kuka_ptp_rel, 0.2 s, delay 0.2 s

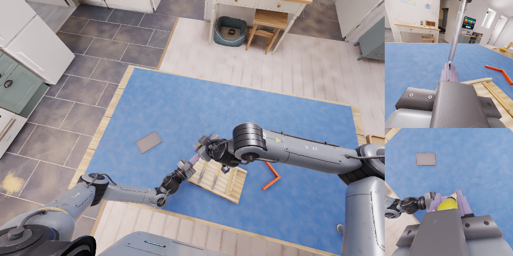R joints 73 30 -90 125 -63 -33 115, 378 15 329, 28 41 -87, 84 -54 1, 37. L joints 16 26 -101 82 63 1 38, 365 8 147, 85 -53 -7, -53 -85 0, 2. Torso joints 744. Base. Camera 215 12 931, 35 8 -93, 21 -98 0

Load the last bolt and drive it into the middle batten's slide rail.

R: GRIP(0.1)
L: PTP_REL {A1 0.21, A2 0.45, A3 0.00, A4 1.26, A5 -0.09, A6 -0.40, A7 -0.67}
L: GRIP(0.4)
